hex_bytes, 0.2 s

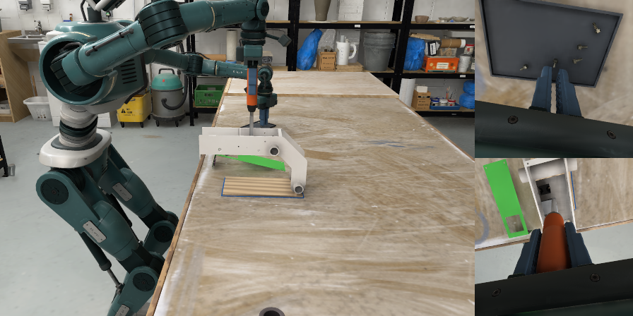R 42 256 1095, -1 100 0, -4 0 -100, 29. L 115 531 1649, 0 100 0, 74 0 68, 8. Base. Camera 560, 0 39 92, 100 0 0

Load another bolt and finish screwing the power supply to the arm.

80280381A800800800FF28037F3823800800800EB5800800800
